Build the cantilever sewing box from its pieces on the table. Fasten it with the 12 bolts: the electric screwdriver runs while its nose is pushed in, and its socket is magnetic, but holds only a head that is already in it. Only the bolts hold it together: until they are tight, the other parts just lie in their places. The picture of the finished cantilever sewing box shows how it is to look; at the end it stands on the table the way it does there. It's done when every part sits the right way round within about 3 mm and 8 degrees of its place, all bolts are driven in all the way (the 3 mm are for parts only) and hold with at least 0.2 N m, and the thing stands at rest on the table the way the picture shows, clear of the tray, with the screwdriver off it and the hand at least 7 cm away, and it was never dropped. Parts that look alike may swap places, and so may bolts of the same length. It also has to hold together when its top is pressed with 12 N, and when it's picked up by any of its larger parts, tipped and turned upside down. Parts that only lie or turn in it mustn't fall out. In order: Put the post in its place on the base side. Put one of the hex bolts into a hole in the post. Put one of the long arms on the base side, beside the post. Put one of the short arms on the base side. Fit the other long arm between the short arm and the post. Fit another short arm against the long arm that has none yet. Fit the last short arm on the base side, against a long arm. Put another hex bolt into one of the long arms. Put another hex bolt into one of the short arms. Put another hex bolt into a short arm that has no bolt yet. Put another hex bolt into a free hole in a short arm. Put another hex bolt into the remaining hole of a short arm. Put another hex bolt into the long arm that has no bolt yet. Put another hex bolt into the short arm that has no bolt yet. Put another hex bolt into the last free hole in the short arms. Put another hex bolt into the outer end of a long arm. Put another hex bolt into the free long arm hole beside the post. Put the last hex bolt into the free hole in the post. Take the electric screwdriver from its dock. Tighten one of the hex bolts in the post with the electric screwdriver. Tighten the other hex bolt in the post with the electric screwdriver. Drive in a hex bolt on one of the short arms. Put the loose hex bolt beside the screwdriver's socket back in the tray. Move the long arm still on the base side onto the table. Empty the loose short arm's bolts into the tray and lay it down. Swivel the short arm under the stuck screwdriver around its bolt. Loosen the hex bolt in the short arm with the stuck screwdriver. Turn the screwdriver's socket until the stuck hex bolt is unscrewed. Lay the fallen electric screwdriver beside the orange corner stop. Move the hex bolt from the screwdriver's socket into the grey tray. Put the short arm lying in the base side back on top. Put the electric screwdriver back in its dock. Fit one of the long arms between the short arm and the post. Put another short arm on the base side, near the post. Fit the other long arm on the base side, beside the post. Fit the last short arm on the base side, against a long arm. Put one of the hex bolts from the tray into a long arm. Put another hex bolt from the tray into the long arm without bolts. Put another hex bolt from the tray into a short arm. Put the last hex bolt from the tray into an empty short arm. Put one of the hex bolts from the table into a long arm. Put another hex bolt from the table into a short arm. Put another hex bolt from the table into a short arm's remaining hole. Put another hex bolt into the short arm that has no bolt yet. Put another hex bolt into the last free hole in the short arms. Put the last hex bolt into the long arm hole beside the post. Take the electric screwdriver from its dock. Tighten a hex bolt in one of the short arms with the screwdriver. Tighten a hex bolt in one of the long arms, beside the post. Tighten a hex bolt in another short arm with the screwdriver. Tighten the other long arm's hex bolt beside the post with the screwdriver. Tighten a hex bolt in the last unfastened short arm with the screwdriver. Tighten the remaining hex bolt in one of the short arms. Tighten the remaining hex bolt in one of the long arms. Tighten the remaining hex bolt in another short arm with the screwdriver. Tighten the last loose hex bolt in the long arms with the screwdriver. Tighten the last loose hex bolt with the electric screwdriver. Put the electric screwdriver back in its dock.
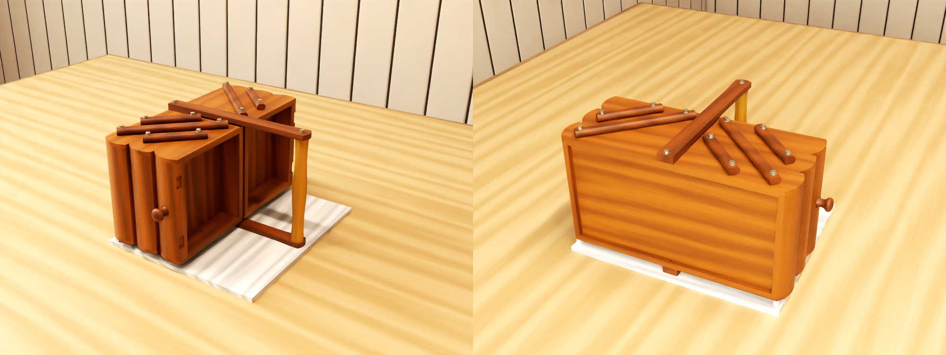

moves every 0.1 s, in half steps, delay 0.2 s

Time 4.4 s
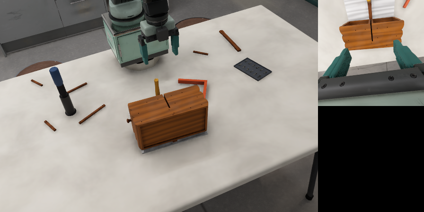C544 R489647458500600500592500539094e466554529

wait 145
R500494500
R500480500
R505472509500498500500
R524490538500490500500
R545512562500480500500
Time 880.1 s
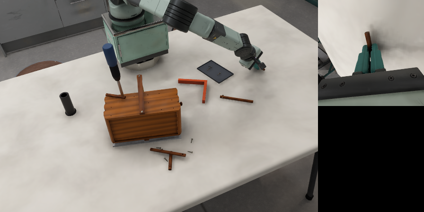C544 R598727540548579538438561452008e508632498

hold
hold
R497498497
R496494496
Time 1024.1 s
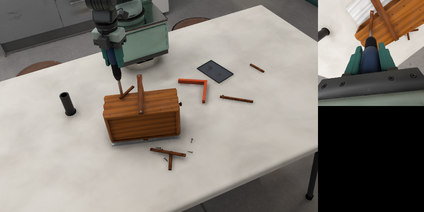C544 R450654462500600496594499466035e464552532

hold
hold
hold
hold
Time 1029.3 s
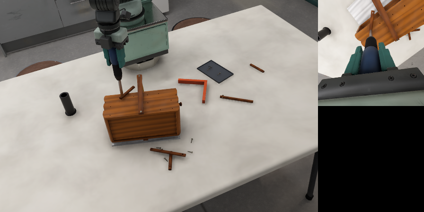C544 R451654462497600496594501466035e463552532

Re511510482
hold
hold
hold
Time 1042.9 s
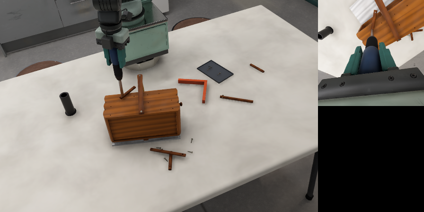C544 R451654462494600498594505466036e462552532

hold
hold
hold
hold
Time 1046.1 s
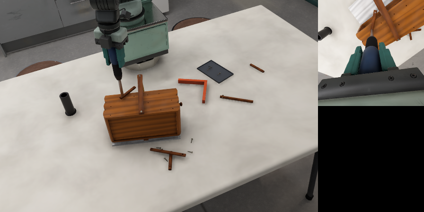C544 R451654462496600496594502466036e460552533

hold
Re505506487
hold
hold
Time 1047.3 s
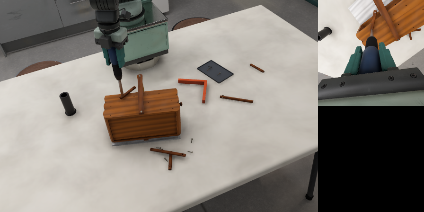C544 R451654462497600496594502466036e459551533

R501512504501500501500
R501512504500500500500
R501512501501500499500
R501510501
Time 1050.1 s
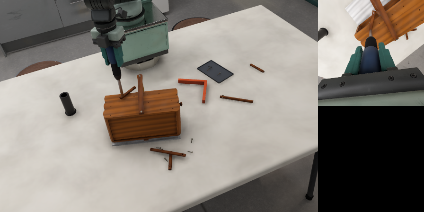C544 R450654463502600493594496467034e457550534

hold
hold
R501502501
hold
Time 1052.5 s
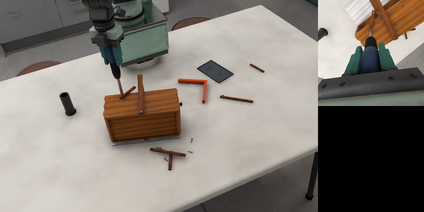C544 R449653463504600493594494466034e456550535

hold
hold
hold
hold
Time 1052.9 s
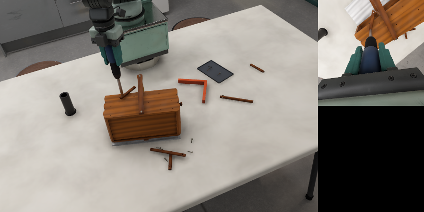C544 R449653463504600493594494467034e456550535

hold
hold
hold
hold
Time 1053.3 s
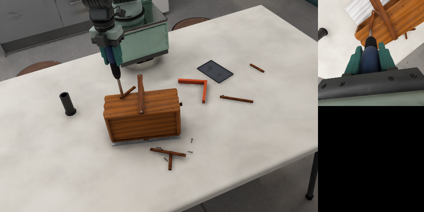C544 R449653463504600493594494467034e456550535

hold
hold
hold
hold
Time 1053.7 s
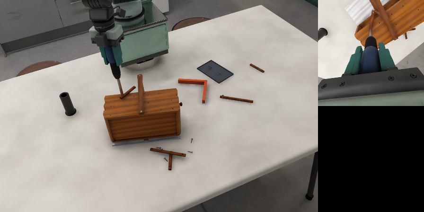C544 R449653463504600493594494467034e456550535

hold
hold
hold
hold
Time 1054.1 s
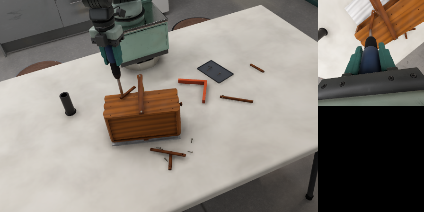C544 R449653463504600493594494467034e456550535

hold
hold
hold
hold
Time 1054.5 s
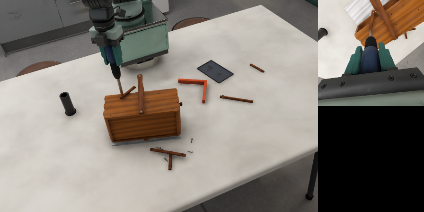C544 R449653463504600493594494467034e456550535

hold
hold
hold
hold
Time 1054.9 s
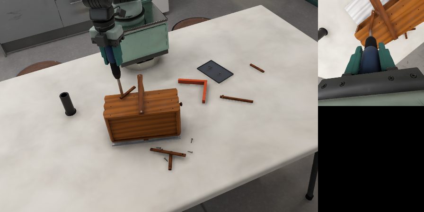C544 R449653463504600493594494467034e456550535

hold
hold
hold
hold
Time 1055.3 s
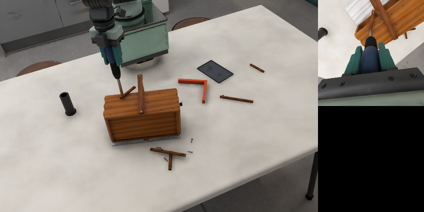C544 R449653463504600492594494467034e456550535

hold
hold
hold
hold
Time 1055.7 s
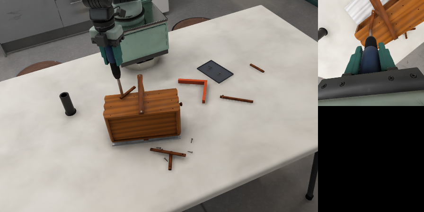C544 R449653463504600492594494467034e456550535

hold
hold
hold
R504506502
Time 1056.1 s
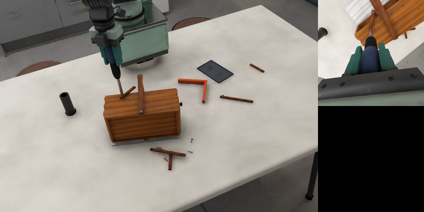C544 R449653463504600492594494466034e456550535

R504508502500500500500
R504510502501500501500
R504510502
R503510503
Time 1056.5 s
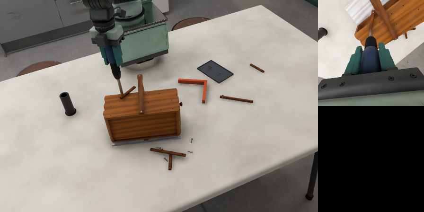C544 R449654463503600492594494467034e457550535

hold
hold
hold
hold
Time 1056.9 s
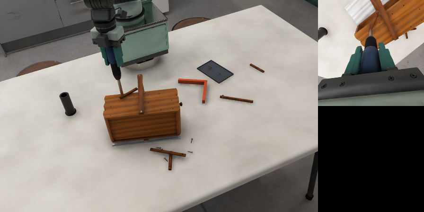C544 R450654463502600492594495466034e457550535

hold
hold
hold
hold
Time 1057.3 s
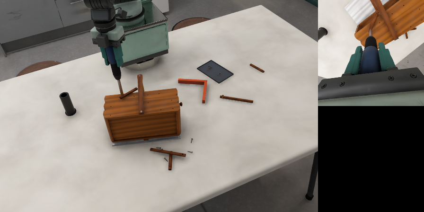C544 R450654463502600492594495466034e457550535

hold
hold
hold
hold
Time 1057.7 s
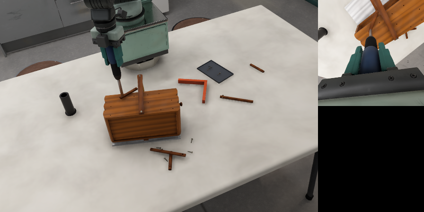C544 R450654463502600492594495466034e457550535

hold
hold
hold
hold
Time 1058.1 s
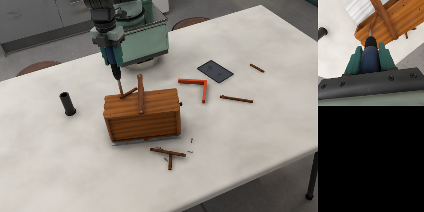C544 R450654463502600492594495466034e457550535

hold
hold
hold
R503506503
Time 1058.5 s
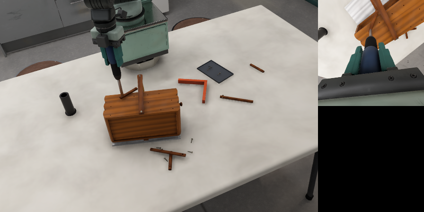C544 R450654463502600492594495466034e457550535

R503506503500500500500
R503502503
R501498501
R501500501500500500500
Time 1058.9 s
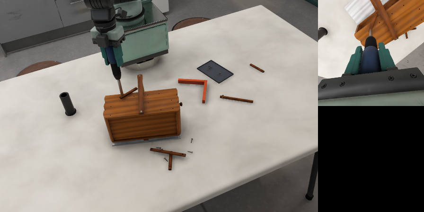C544 R450654463502600491594495466034e457550535

R501500501
hold
hold
hold
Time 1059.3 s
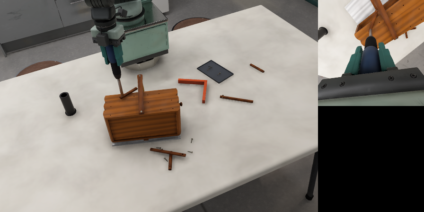C544 R450653463502600491594495466034e457550536

hold
hold
hold
hold
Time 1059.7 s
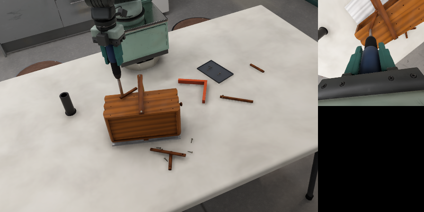C544 R450653463502600491594495466034e457550536

hold
hold
hold
hold
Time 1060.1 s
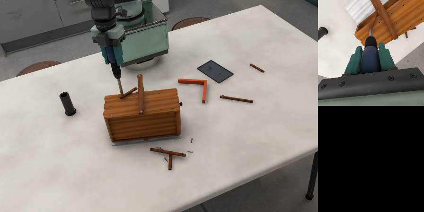C544 R450653463502600491594495466034e457550536

hold
R501502501500500500500
hold
hold
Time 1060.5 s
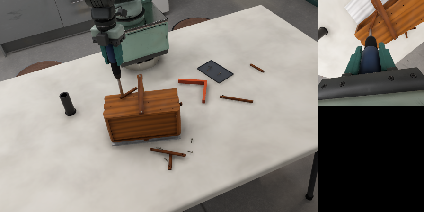C544 R450653463502600491594495466034e457550536

hold
R500504500
R501506501
R501508501
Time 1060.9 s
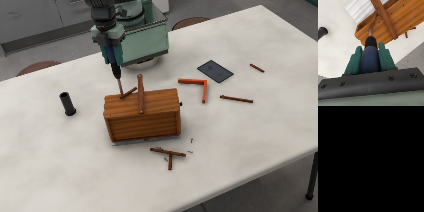C544 R450653463502600491594495466034e457550536

R503510500
hold
R501508501499502499500
hold
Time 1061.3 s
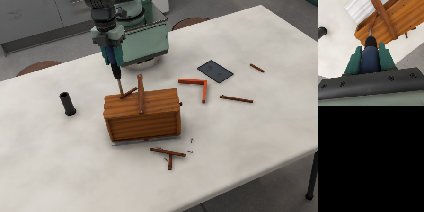C544 R450654463502600491594495467034e457550535

hold
hold
hold
hold
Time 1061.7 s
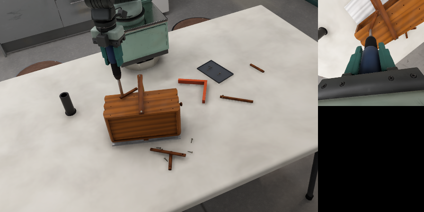C544 R450654463502600491594495466034e457550535

hold
hold
hold
hold
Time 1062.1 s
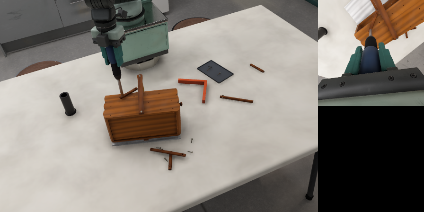C544 R450654463502600491594495466034e457550535

hold
hold
hold
hold
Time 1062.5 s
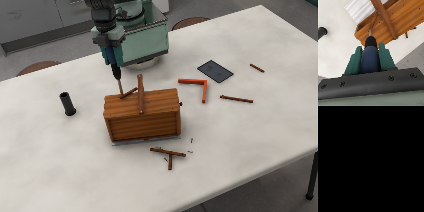C544 R450654463502600491594495466034e457550536

hold
hold
hold
hold
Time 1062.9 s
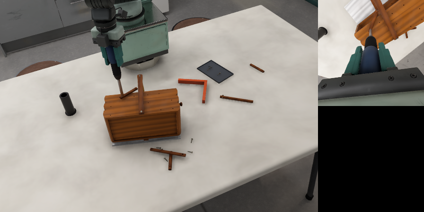C544 R450654463502600491594495466034e457550536

hold
hold
R503504500
R501502501499500499500
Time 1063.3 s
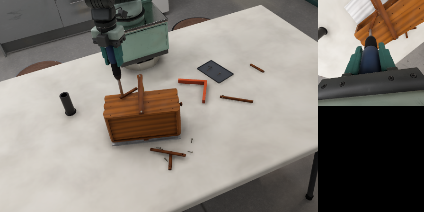C544 R450654463502600491594495466034e457550536

R501500501497500497500
R501500501
R501500501
hold
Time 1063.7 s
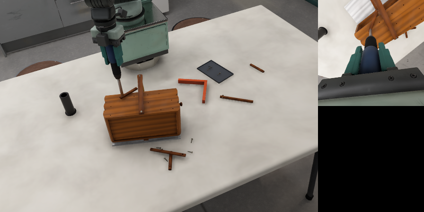C544 R450653463502600490594495466034e457550536

R503502500499500496500
R503502500
hold
hold
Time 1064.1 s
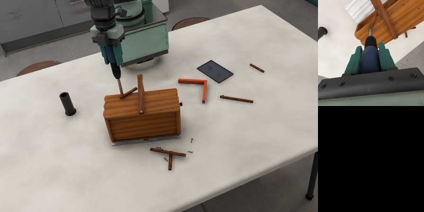C544 R449653463503599490594494466034e456550536

hold
hold
hold
hold
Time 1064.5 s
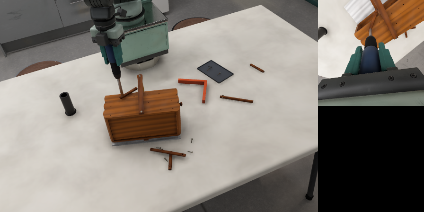C544 R449653463503599490594494466034e456550536

hold
hold
hold
hold
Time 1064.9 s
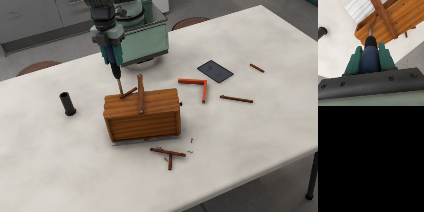C544 R449653463503599490594494466034e456550536

hold
hold
hold
hold
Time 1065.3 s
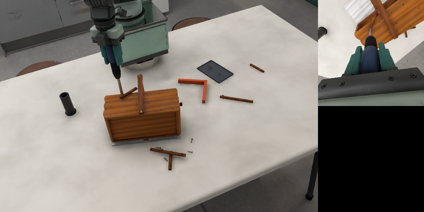C544 R449653463502600490594494466034e456550536

R504504502499498499500
R504504502500498500500
R506506500501500501500
R506510500503500503500
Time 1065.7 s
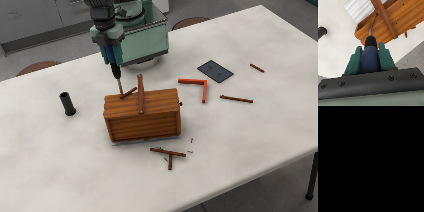C544 R449653463502599490594494467034e456550536

R503510500503500506500
R501510501
hold
R500508503
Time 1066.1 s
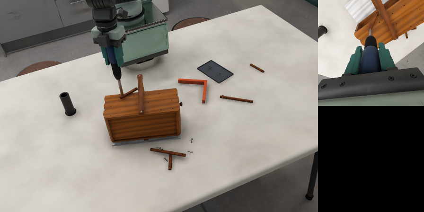C544 R450654463501600491595497468034e457550535

hold
hold
hold
hold
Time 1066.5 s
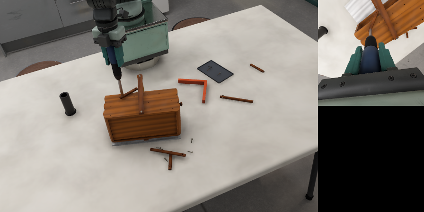C544 R450654463501600491594496467034e457550536

hold
hold
hold
hold
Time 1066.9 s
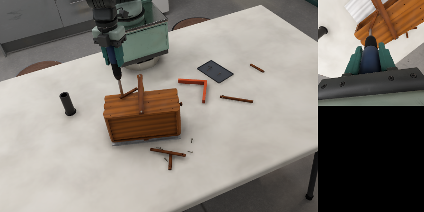C544 R450654463501600491594496466034e457550536

hold
hold
hold
hold
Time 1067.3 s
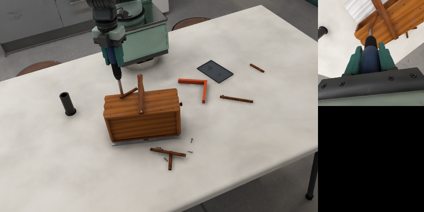C544 R450654463501600491594496466034e457550536

hold
hold
hold
hold
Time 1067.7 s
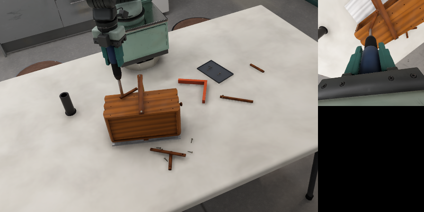C544 R450654463501600491594496466034e457550535

hold
R500506503503500503500
hold
R500504503501500501500
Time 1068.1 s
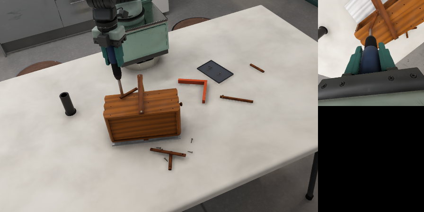C544 R450654463501600491594496466034e457550535

R499500501503500500500
R499500501
R501500501501500499500
hold
